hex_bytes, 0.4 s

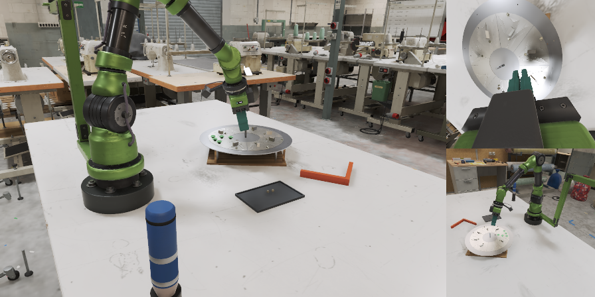R 66 287 968, 22 94 27, 10 25 -96, 6. Camera 401, 0 35 94, 100 -1 0

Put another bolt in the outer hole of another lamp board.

5474A18C86565B46B5FFA
